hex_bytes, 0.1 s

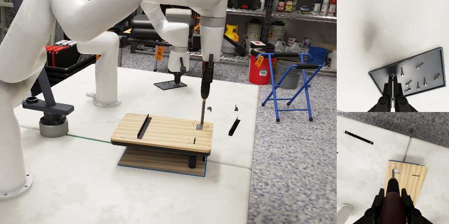R 141 330 1067, 0 100 1, 0 1 -100, 34. L 77 575 1727, -1 100 4, -98 0 -21, 2. Camera 610, 2 40 91, 100 -5 0

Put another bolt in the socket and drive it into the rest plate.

800800800800800800FFF7FE8047D5800800800FFF
